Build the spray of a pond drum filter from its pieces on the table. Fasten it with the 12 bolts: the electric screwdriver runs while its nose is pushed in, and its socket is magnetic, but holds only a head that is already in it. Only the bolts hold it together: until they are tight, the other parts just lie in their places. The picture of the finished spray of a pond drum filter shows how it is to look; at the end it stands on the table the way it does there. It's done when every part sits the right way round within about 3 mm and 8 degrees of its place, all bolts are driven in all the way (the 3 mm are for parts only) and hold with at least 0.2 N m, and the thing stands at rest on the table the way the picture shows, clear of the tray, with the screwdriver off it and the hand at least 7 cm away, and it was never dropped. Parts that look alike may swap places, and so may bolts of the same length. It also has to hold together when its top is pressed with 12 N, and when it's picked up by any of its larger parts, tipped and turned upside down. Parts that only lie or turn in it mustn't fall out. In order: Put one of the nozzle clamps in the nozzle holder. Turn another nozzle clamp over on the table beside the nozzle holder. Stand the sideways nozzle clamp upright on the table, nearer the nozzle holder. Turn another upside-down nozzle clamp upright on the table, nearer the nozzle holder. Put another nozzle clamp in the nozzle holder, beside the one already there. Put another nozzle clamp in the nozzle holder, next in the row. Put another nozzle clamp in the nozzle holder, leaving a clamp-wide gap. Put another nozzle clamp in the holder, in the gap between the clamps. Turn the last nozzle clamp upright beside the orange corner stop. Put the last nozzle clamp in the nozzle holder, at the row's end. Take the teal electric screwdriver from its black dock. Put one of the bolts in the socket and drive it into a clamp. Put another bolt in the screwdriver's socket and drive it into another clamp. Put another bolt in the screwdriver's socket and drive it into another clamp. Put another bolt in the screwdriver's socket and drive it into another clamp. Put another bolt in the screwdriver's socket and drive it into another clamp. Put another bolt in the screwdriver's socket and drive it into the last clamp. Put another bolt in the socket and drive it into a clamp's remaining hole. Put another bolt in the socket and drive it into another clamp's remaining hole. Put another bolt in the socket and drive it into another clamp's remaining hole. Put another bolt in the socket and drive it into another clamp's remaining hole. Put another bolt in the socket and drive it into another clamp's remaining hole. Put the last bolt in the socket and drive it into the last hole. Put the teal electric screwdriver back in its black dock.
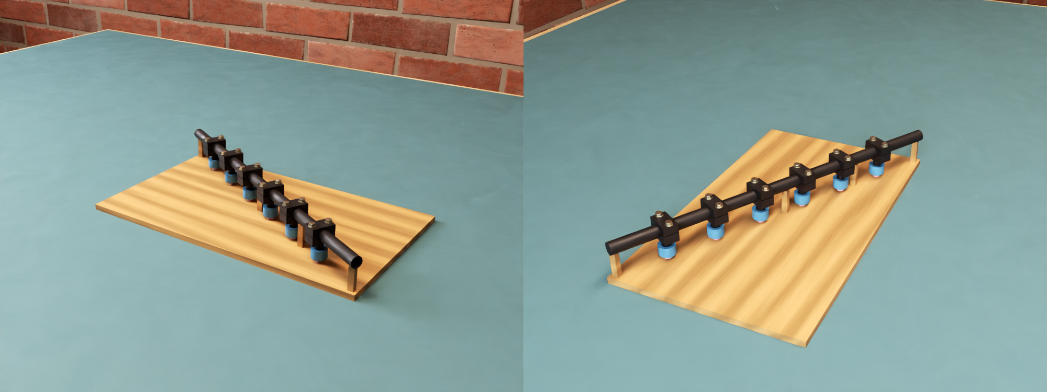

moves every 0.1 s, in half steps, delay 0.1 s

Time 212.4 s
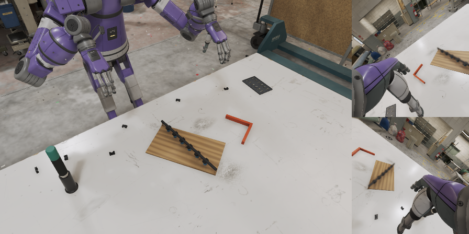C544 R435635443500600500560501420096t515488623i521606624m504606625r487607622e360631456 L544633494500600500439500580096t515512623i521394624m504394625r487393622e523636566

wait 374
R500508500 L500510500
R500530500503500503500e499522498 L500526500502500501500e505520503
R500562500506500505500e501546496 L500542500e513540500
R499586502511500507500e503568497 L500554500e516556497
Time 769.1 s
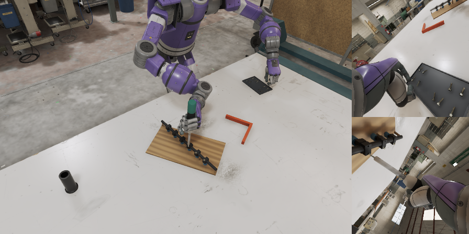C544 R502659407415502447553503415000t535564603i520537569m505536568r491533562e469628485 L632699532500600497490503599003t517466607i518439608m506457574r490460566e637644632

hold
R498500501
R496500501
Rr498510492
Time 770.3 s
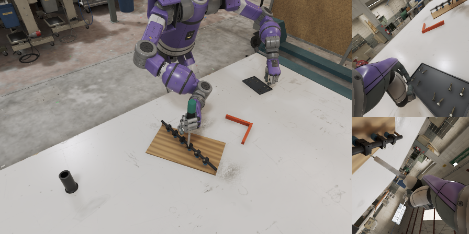C544 R502659407415502447553503415000t535564603i520537569m505536568r490533562e469628485 L632699532500600497490503599003t517466607i518439608m506457574r490460566e637644632

R499502496r500510492
R497500497
R496500499
R496500501
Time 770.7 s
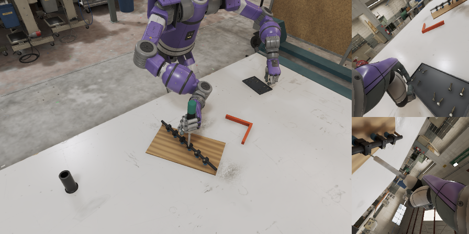C544 R502659406415503447553503415000t535564603i520537569m505536568r491534562e469628485 L632699532500600497490503599003t517466607i518439608m506457574r490460566e637644632

R497500503e499494498
R499502502
R502498501
R504500501r499510492
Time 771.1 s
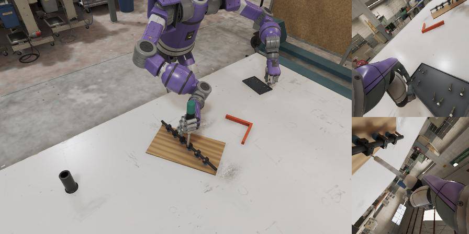C544 R502659407415503447553503415000t535564603i520537569m505536568r491534562e469627485 L632699532500600497490503599003t517466607i518439608m506457574r490460566e637644632

hold
hold
hold
hold
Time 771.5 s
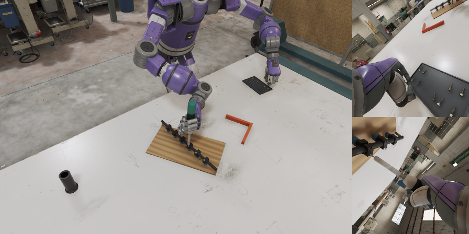C544 R502659407415502447553503415000t535564603i520537569m505536568r491534562e470627485 L632699532500600497490503599003t517466607i518439608m506457574r490460566e637644632

hold
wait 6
R501500502
R501502502i502509488
R501504504
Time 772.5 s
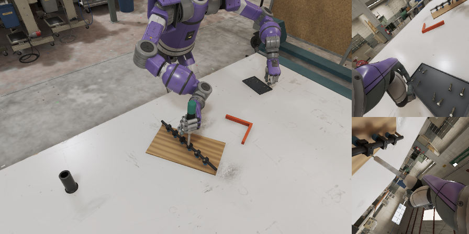C544 R502660407415502447553503415000t535564603i520537569m505536568r491533562e470627485 L632699532500600497490503599003t517466607i518439608m506457574r490460566e637644632

R499506502
hold
R498502499
R498500501
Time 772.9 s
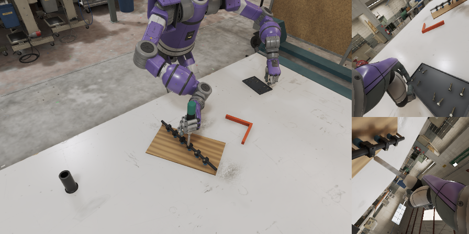C544 R502661407415502447553503415000t535564603i520537569m505536568r491533562e470628485 L632699532500600497490503599003t517466607i518439608m506457574r490460566e637644632

Ri501509488r498510492
R499500502
R497500503
Rr499510492
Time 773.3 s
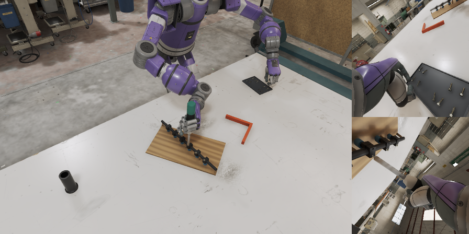C544 R502661408415502447553503415000t535564603i520537569m505536568r490533562e469628485 L632699532500600497490503599003t517466607i518439608m506457574r490460566e637644632

R497500503
hold
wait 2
Rm500507489
hold
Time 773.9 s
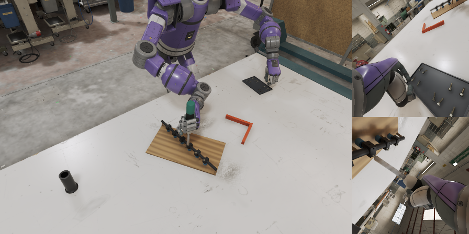C544 R502661408415503447553502415000t535564603i520537569m505536568r490533562e469628485 L632699532500600497490503599003t517466607i518439608m506457574r490460566e637644632

hold
Rr500510492
hold
hold
hold
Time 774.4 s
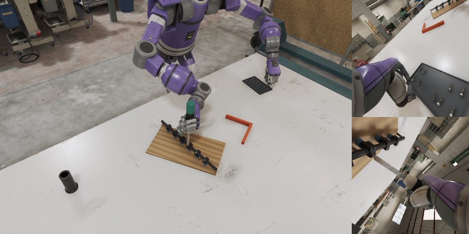C544 R502661408415503447553502415000t535564603i520537569m505536568r491533562e469628485 L632699532500600497490503599003t517466607i518439608m506457574r490460566e637644632

hold
Rr499510492
Rm500507490
R499504498
R499506496
R499508496
R499510498
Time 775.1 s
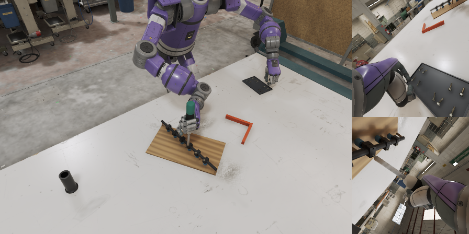C544 R502661408415503447553502415000t535564603i520537569m505536568r491533562e469628485 L632699532500600497490503599003t517466607i518439608m506457574r490460566e637644632

R498510499
R498510499
hold
hold
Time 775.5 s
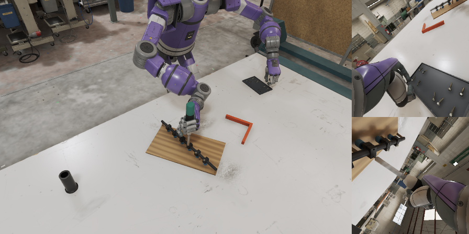C544 R501662407415504447553502415000t535564603i520537569m505536568r491533562e469628485 L632699533500600497490503599003t517466607i518439608m506457574r490460566e637644632

Rr499510492
hold
hold
hold
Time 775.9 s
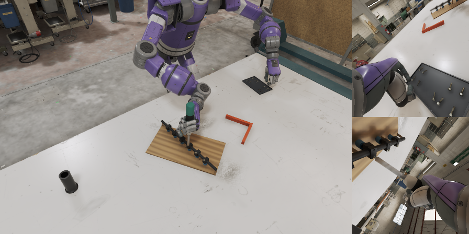C544 R501662407415504447553502415000t535564603i520537569m505536568r491533562e469628485 L632699533500600497490503599003t517466607i518439608m506457574r490460566e637644632

hold
R498508501
hold
hold
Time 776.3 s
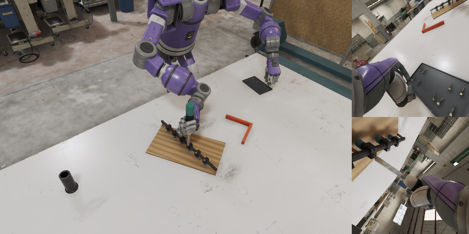C544 R501662407415504447553502415000t535564603i520537569m505536568r491533562e469628485 L632699533500600497490503599003t517466607i518439608m506457574r490460566e637644632

hold
hold
R500508500m501507491
hold
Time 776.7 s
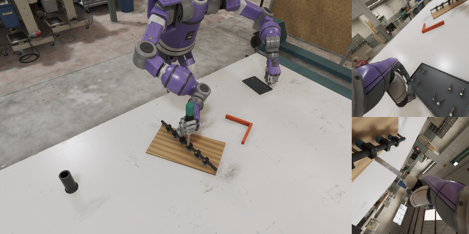C544 R501662407415504447553502415000t535564603i520537569m505536568r491533562e469628485 L632699533500600497490503599003t517466607i518439608m506457574r490460566e637644632

hold
hold
hold
hold
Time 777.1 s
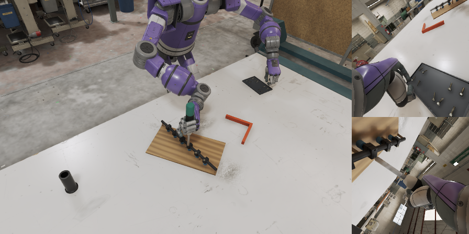C544 R501662407415504447553502415000t535564603i520537569m506536568r491533562e469628485 L632699533500600497490503599003t517466607i518439608m506457574r490460566e637644632

hold
Rm500507490
hold
hold
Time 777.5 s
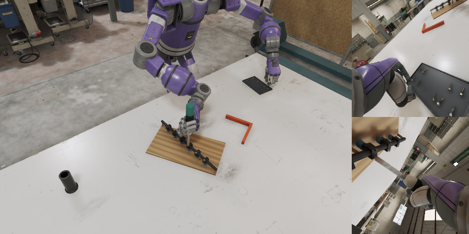C544 R501662407415504447553502415000t535564603i520537569m506536568r491533562e469628485 L632699533500600497490503599003t517466607i518439608m506457574r490460566e637644632

R498508501
hold
hold
hold
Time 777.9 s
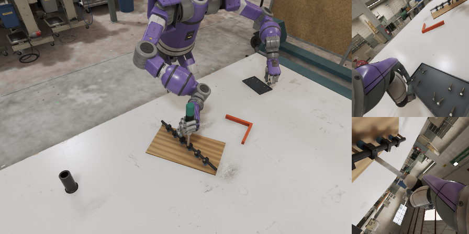C544 R501662407415504447553502415000t535564603i520537569m506536568r491533562e469629485 L632699533500600497490503599003t517466607i518439608m506457574r490460566e637644632

Rm500507490
hold
R500508500
hold
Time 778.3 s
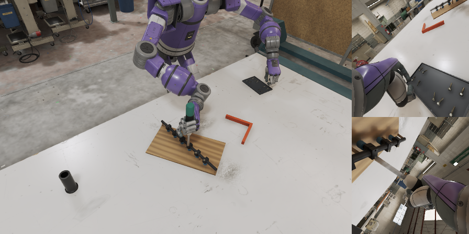C544 R501662407415504447553502415000t535564603i520537569m506536568r491533562e469629485 L632699533500600497490503599003t517466607i518439608m506457574r490460566e637644632

hold
hold
hold
hold
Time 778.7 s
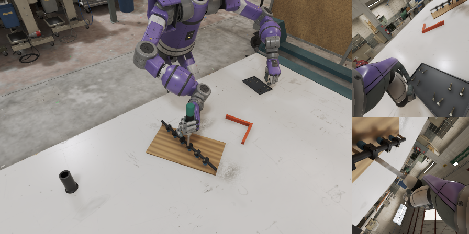C544 R501663407415504447553502415000t535564603i520537569m506536568r491533562e469629485 L632699533500600497490503599003t517466607i518439608m506457574r490460566e637644632

hold
hold
hold
R498508501
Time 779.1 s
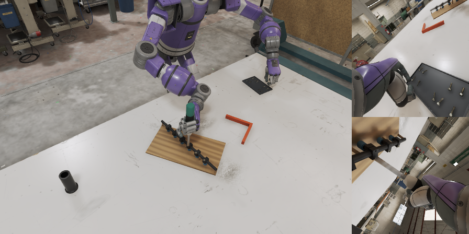C544 R502663407415504447553502415000t535564603i520537569m506536568r491533562e469629485 L632699533500600497490503599003t517466607i518439608m506457574r490460566e637644632

hold
hold
hold
hold
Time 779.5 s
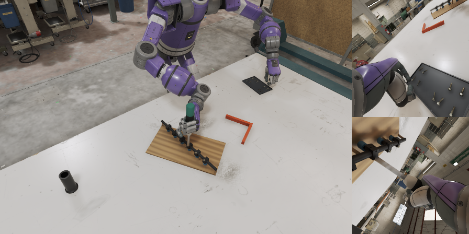C544 R501663407415504447553502415000t535564603i520537569m506536568r491533562e469629485 L632699533500600497490503599003t517466607i518439608m506457574r490460566e637644632

Rm499507490
hold
R498508501
hold
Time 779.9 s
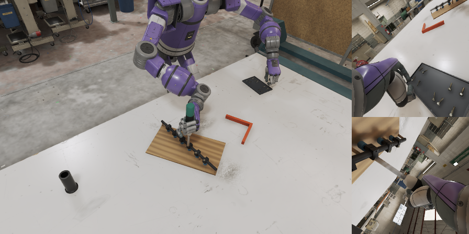C544 R501663407415504447553502415000t535564603i520537569m505536568r491533562e469629485 L632699533500600497490503599003t517466607i518439608m506457574r490460566e637644632

Rm500507490
hold
hold
hold
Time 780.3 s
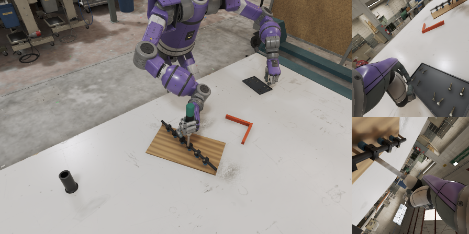C544 R501663407415504447553502415000t535564603i520537569m505536568r491533562e469629485 L632699533500600497490503599003t517466607i518439608m506457574r490460566e637644632

Rm501507490
hold
hold
hold
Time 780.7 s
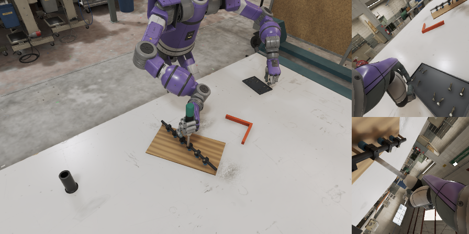C544 R501663407415504447553502415000t535564603i520537569m506536568r491534562e469629485 L632699532500600497490503599003t517466607i518439608m506457574r490460566e637644632

hold
hold
hold
hold
Rm500507490
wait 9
Rr499510491
hold
hold
hold
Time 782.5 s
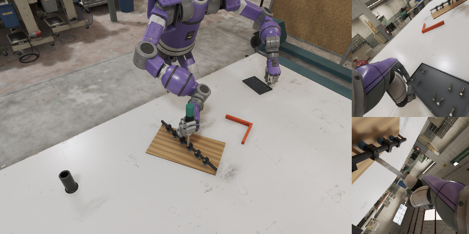C544 R501663407415504447553502415000t535564603i520537569m506536568r491533562e469629485 L632699533500600497490503599003t517466607i518439608m506457574r490460566e637644632

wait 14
Rr500510492
hold
hold
hold
Rr499510492
hold
hold
hold
hold
hold
R496508501500500500500 L498502499
R492508502498500494500 L495506497500498500500
R482508503495500485500 L489512497500496500500
R475510506493500477500 L483518499498496501500
R469516507493500469500 L485520498498496501500
